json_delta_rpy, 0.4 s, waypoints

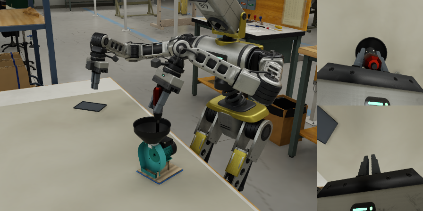R 463 -400 192, 20 0 -98, 0 100 0, 9. L 552 109 274, 47 -12 -87, -26 -97 -1, 30. Base. Camera 1278 920 724, -62 -68 -38, -74 67 1

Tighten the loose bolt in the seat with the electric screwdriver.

{"right": {"position": {"x": -0.1, "y": 0.0, "z": 0.0}, "grip": 0.09}, "left": {"position": {"x": 0.0, "y": 0.0, "z": -4.0}, "rotation": {"roll": 0.0, "pitch": 0.1, "yaw": 0.0}, "grip": 0.00}, "base": {"forward": -0.2, "left": 0.0, "turn_left": 0.0}}
